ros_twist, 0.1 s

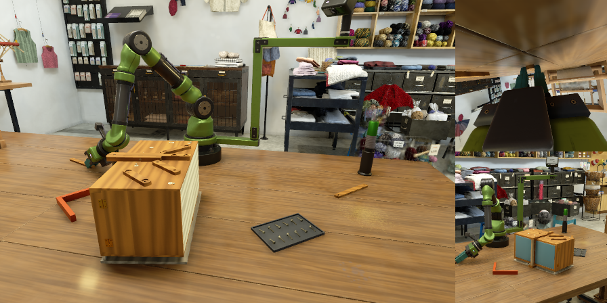R 186 -370 19, -29 -77 -57, 94 -35 0, 16. Camera 1021 324 400, -93 -19 -33, -21 98 1

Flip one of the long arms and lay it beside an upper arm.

twist: {linear: {x: 0.016, y: 0.000, z: 0.070}, angular: {x: 0.00, y: 0.00, z: 0.00}}
gripper: {position: 0.014}
